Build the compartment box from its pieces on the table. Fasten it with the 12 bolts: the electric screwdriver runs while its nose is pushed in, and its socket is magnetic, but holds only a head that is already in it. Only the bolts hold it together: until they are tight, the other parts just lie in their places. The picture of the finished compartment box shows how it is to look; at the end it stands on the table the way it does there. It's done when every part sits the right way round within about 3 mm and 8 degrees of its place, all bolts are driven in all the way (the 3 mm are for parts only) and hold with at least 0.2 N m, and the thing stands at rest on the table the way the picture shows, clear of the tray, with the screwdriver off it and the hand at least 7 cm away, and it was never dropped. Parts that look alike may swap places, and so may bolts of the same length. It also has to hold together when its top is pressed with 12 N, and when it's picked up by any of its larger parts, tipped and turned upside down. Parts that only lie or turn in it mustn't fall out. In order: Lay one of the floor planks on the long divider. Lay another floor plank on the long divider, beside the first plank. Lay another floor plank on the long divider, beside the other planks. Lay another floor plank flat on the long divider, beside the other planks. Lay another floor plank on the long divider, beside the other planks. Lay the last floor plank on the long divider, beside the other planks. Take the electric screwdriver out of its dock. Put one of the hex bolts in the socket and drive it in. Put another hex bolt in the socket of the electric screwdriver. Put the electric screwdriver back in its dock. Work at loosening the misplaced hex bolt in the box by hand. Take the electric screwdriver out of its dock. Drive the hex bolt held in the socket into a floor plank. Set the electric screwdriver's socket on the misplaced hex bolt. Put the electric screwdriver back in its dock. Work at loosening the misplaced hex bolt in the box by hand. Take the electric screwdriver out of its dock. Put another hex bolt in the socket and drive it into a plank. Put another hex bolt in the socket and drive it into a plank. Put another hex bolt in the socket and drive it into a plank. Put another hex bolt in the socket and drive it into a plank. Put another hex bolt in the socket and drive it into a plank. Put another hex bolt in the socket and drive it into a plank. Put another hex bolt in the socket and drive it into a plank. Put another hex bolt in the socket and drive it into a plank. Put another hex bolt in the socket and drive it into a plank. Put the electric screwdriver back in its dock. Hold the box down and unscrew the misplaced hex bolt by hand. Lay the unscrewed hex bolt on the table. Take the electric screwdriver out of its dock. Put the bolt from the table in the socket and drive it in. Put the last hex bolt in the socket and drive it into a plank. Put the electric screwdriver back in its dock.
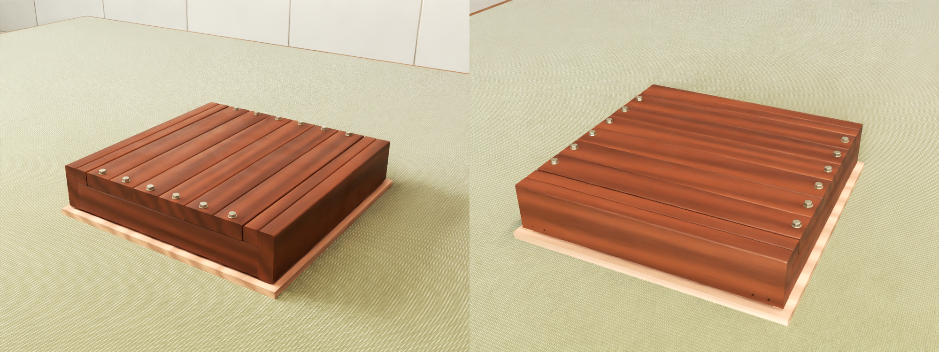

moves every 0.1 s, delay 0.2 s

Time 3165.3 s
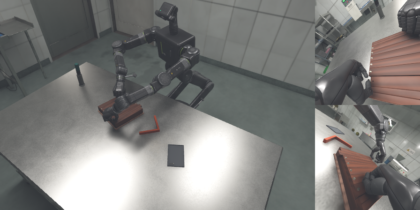C544 R433760532500593464496464407000t534568598i521543563m505540564r490538559l478537555e418716648 L425756479500600500594500466002t518465606i518441608m506457574r490460566l479461560e506705518

hold
hold
hold
hold
hold
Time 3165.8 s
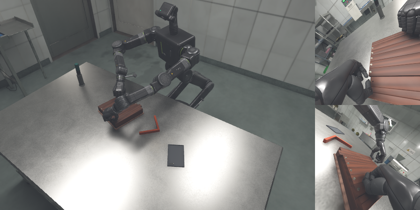C544 R433760532500593464496464407000t534568598i521543563m505540564r490538559l478537555e418716648 L425756479500600500594500466001t518465606i518441608m506457574r490460566l479461560e506705518

hold
Lt500497500i501504500
Lt500496500i501505500
Li501505500
Rt497488509 L500500500t500502500i500505500
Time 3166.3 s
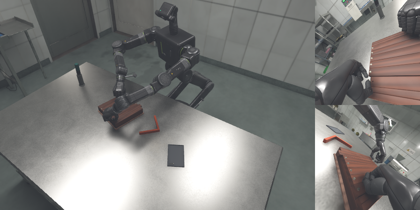C544 R433760532500593464496464407000t534568598i521543563m505540564r490538559l478537555e418716648 L425756479500600500594500466000t518464606i518442608m506457574r490460566l479461560e506705518

Lt500500499i500501499
Lt500497497i500503497m500500498r500500498l500499498
Li500501498m501500497r500500497l500500497
Lt501495498i501503498r500500497
Li501504498m500500497r500500497l500500498
